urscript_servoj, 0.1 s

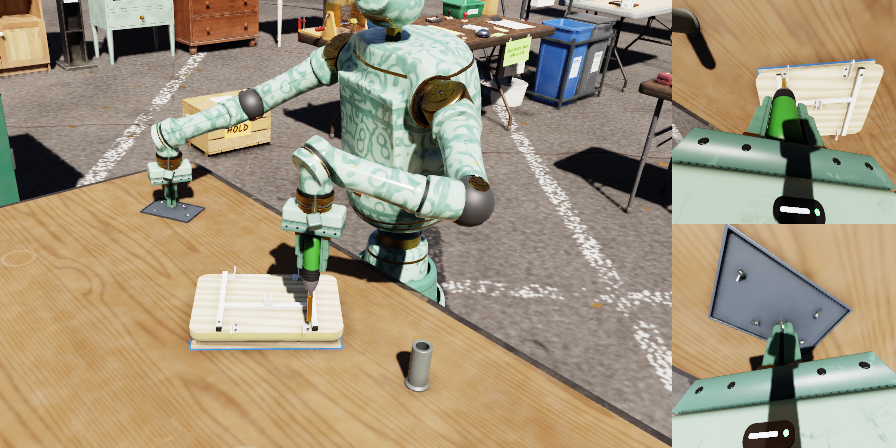R joints 58 34 -53 70 86 -111 155, 561 -318 16, -1 -11 -99, 100 -6 0, 3. L joints 64 64 -46 103 126 -131 -50, 470 387 194, 0 0 -100, 76 -64 0, 33. Torso joints 294. Base. Camera 963 1350 849, -43 -77 -47, -89 46 6
servoj([1.0130, 0.5945, -0.9172, 1.2231, 1.5065, -1.9455, 2.7058]) # right
rq_move(249) # right
servoj([1.1094, 1.1108, -0.8024, 1.7998, 2.1937, -2.2898, -0.8761]) # left
rq_move(178) # left
set_torso([0.294])
set_base([0.000, 0.000, 0.0000])

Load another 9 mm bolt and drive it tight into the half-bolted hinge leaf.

servoj([1.0120, 0.5948, -0.9172, 1.2227, 1.5062, -1.9446, 2.7051]) # right
rq_move(255) # right
servoj([1.1121, 1.1111, -0.8034, 1.8007, 2.1965, -2.2920, -0.8735]) # left
rq_move(201) # left
set_base([0.000, 0.000, 0.0001])
